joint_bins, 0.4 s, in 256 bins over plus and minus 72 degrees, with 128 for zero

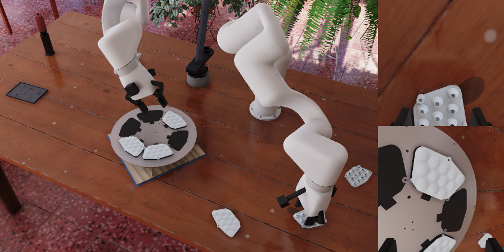R joints 21 -4 18 140 53 34 -14, 385 8 160, -1 54 -84, -18 82 54, 80. L joints 27 47 -66 115 54 58 -118, 493 592 51, 0 -3 -100, -77 -63 2, 57. Camera 1195 552 1015, -64 -32 -70, -44 90 0

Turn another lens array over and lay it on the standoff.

128 128 128 128 128 128 128 229 127 130 131 128 130 125 127 229
